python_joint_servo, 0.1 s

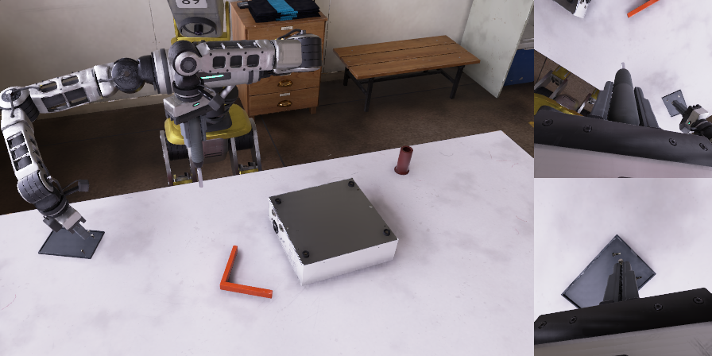R joints 33 84 -47 101 -81 80 -114, 340 -406 802, -11 27 -96, 81 58 7, 2. L joints 117 0 -87 82 -63 97 109, 360 -79 1070, 0 0 -100, 42 -91 0, 30. Torso joints 345. Base. Camera 1271 -139 1710, -74 19 -65, 25 97 0
right.servo_j([0.578, 1.463, -0.823, 1.754, -1.414, 1.391, -1.989])
right.gripper.move(0.002)
left.servo_j([2.050, 0.000, -1.513, 1.424, -1.097, 1.691, 1.903])
left.gripper.move(0.030)
torso.move(0.345)
base.move(0.000, 0.000, 0.000)

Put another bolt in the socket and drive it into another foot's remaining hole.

right.servo_j([0.598, 1.377, -0.800, 1.742, -1.290, 1.452, -1.913])
right.gripper.move(0.000)
left.servo_j([2.051, -0.001, -1.512, 1.423, -1.096, 1.693, 1.903])
left.gripper.move(0.000)
